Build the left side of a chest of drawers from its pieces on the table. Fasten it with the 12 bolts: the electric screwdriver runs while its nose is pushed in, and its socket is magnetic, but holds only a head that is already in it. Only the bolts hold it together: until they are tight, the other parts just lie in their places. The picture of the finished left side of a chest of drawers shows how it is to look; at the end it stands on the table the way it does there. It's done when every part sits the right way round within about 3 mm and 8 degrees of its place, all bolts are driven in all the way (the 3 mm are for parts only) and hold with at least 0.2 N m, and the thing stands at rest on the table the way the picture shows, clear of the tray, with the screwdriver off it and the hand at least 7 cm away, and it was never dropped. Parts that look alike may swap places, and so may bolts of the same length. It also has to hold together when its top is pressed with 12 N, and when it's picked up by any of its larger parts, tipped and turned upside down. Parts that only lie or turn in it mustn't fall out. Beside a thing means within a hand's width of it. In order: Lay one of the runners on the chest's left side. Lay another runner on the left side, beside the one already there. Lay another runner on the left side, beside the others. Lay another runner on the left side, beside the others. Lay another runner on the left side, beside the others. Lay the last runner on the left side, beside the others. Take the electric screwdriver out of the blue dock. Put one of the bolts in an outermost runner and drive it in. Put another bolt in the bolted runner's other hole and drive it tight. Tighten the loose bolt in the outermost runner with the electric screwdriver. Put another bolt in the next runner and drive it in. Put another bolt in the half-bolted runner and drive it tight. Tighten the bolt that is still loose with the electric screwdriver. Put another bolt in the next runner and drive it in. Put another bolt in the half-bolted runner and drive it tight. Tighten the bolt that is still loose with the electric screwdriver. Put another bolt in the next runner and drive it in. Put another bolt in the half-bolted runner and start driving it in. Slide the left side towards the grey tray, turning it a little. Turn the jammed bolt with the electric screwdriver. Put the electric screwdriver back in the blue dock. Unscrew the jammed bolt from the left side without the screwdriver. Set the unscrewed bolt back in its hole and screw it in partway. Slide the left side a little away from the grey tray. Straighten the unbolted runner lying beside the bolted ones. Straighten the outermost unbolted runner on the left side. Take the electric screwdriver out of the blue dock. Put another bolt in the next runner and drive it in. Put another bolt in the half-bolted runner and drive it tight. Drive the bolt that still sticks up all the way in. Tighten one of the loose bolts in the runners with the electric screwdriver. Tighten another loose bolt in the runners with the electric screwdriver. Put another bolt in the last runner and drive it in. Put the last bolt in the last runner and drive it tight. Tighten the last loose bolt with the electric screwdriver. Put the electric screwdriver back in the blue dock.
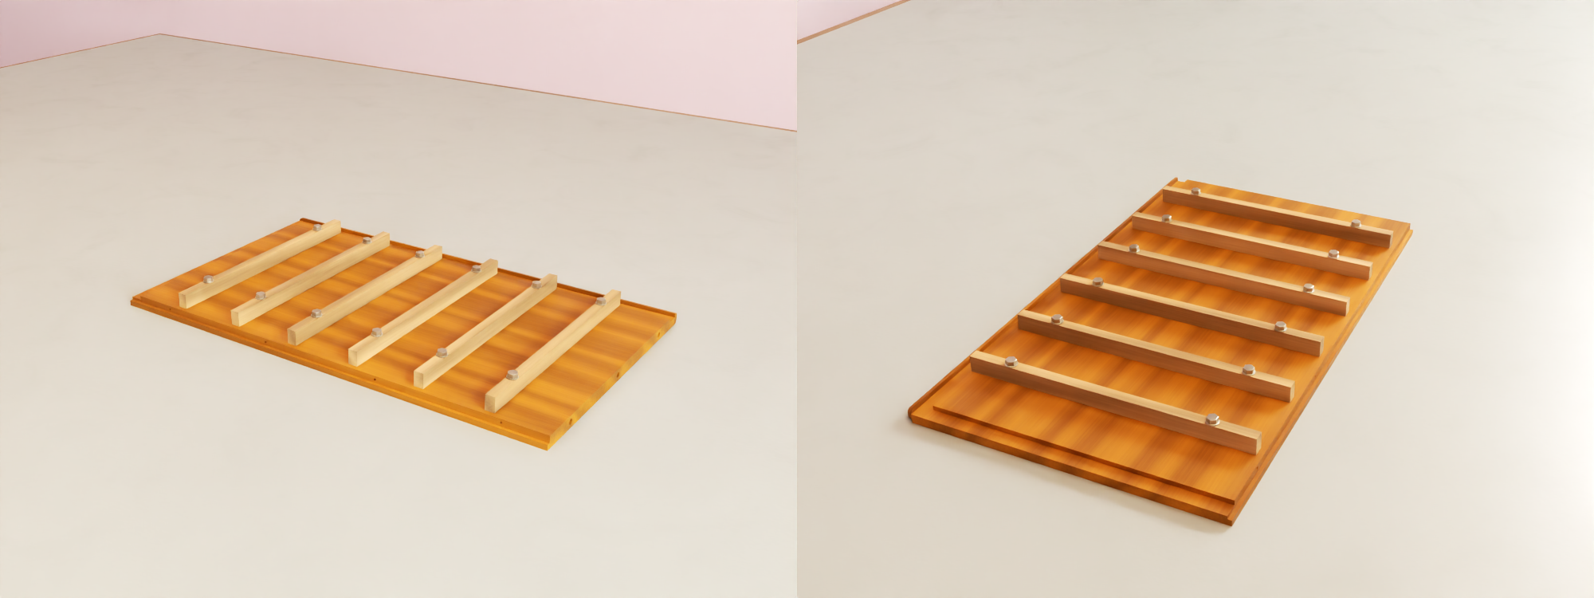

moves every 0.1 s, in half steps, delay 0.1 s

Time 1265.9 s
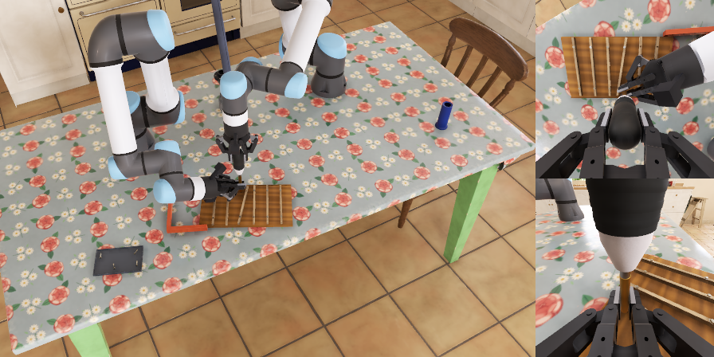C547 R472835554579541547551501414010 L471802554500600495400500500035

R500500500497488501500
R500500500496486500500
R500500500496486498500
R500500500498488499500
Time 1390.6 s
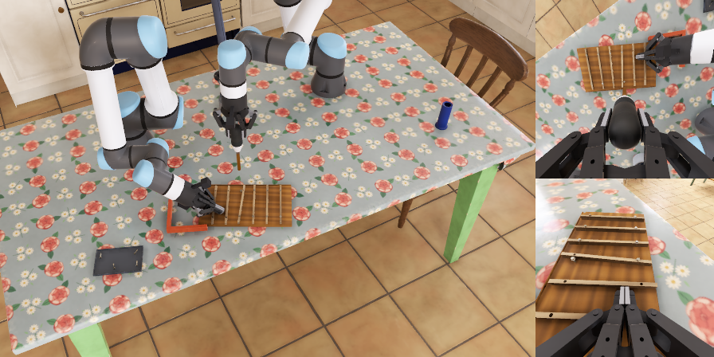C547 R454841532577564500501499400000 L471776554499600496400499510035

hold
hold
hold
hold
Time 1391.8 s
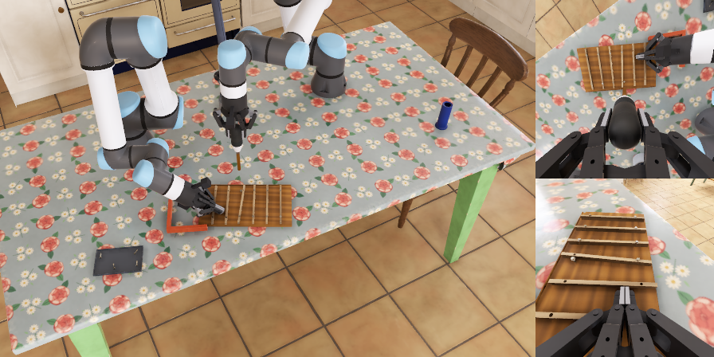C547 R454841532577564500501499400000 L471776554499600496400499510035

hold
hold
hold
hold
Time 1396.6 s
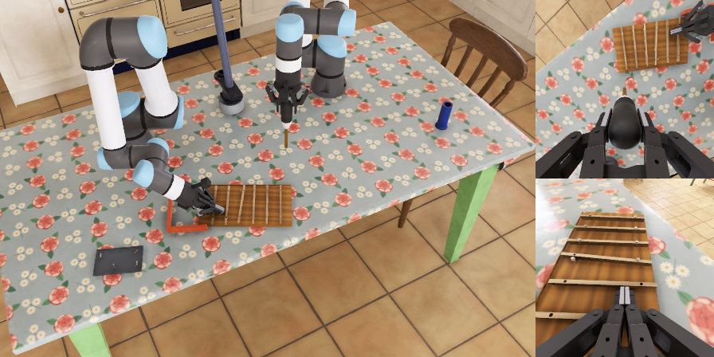C547 R454841532577564500501499400000 L513768573498600495401499516035

L594498544501506498500
L595498542501506498500
L598498541501506498500
L599498543501506498500
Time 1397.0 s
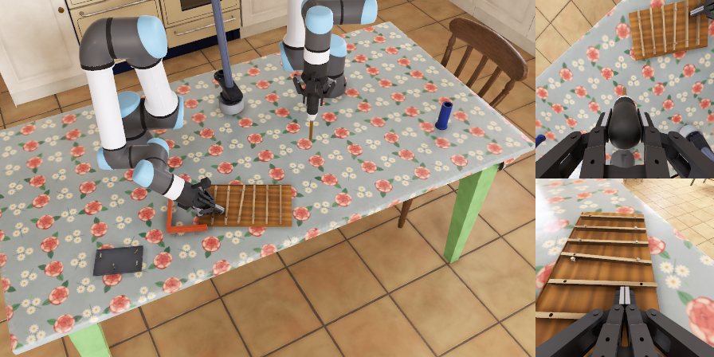C547 R454841532577564500501499400000 L534768582498600495402499521035

L599498543501506498500
L597498543501506498500
L597498543503508499500
L600496542501508498500
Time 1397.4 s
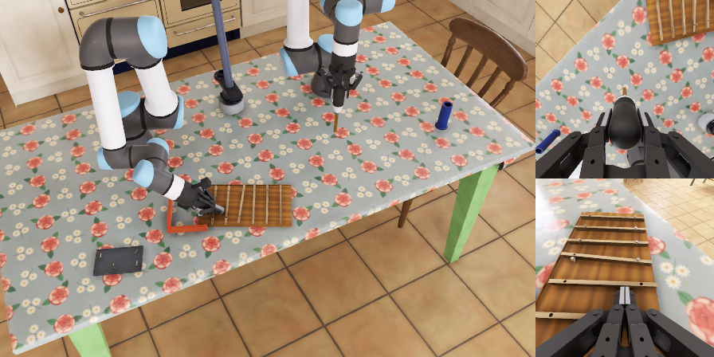C547 R454841532577564500501499400000 L556768592498600495403499525035

L598496541501506498500
L595496542501506498500
L594498544501506498500
L594498544501506498500
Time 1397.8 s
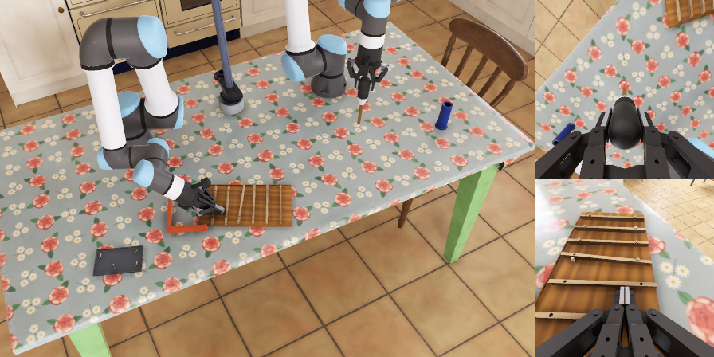C547 R454841532577564500501499400000 L577768601498600495405499531035

L598498541503508499500
L600498540503508499500
L600498542501506498500
L597498543501506498500
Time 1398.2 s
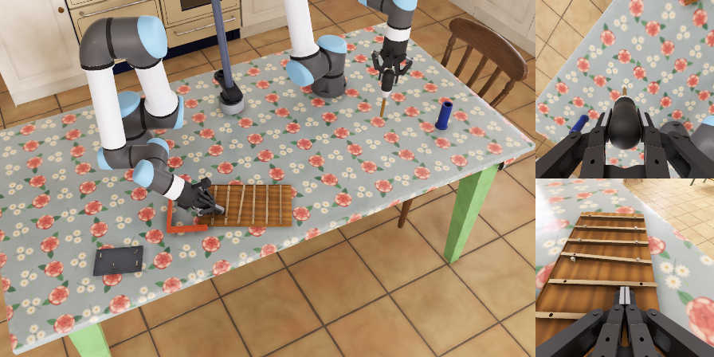C547 R454841532577564500501499400000 L598768611498600495407499536035

L597498543501506498500
L595498542501506498500
L595498542501504498500
L597500543501504498500
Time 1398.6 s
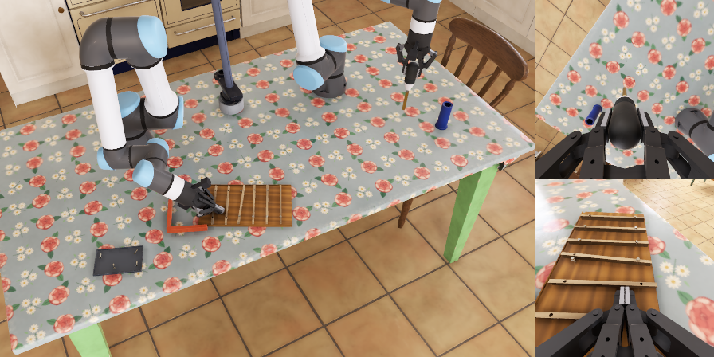C547 R454841532577564500501499400000 L619768621498600495409500540035

L599500543502506501500
L597498543
L597496543501504498500
L598496541
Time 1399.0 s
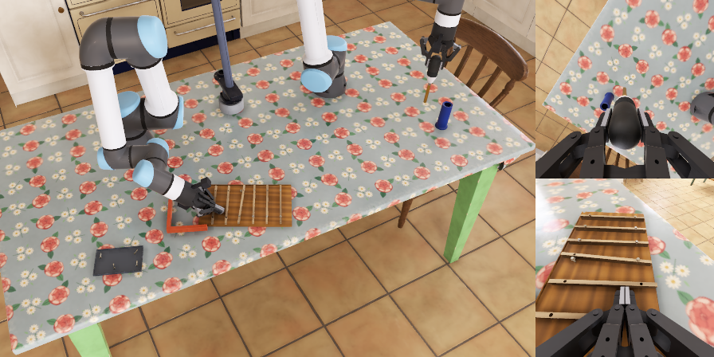C547 R454841532577564500501499400000 L641768630497600495410499544035

L589502537501504498500
L571506531
L551508523
L531512514
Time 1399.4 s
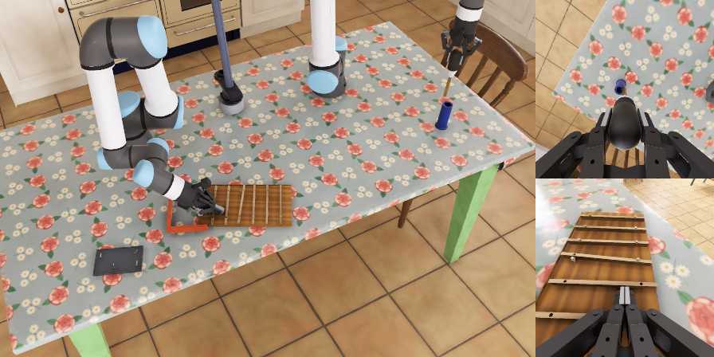C547 R454841532577564500501499400000 L660768639498600495411500546035

L515514505
L504514500500500500500
L500508500
L500502500
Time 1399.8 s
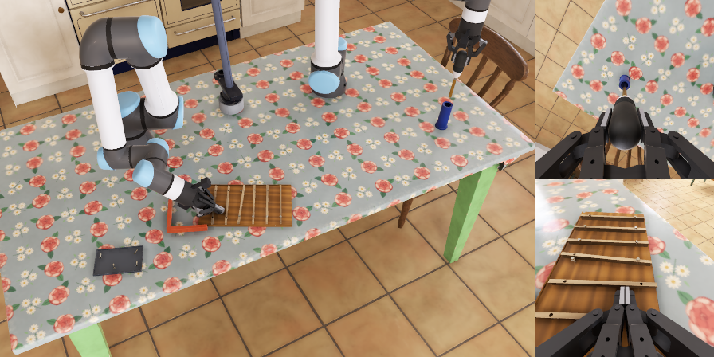C547 R454841532577564500501499400000 L664771640498600495411500546035

hold
hold
hold
hold
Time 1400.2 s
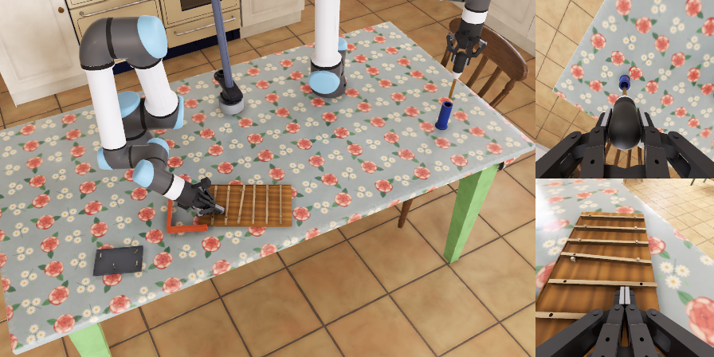C547 R454841532577564500501499400000 L664772640498600495411500546035

hold
hold
hold
hold
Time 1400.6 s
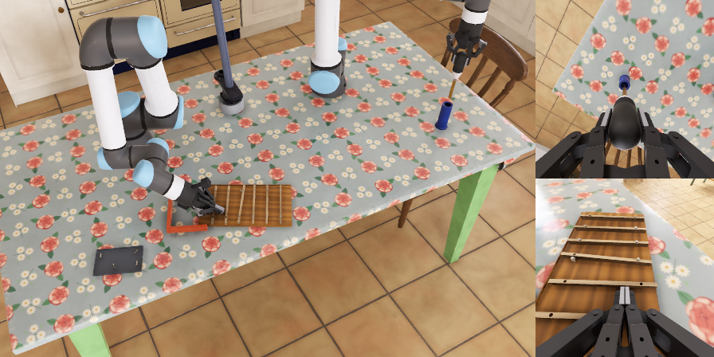C547 R454841532577564500501499400000 L664772640498600495411500546035

hold
hold
hold
hold
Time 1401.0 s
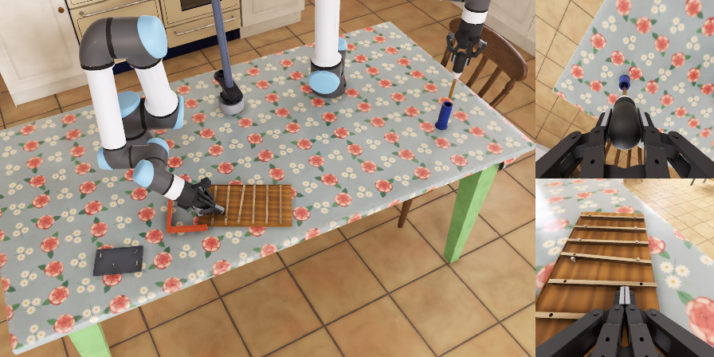C547 R454841532577564500501499400000 L664772640498600495411500546035

hold
L498504499
L497516497
L498524495
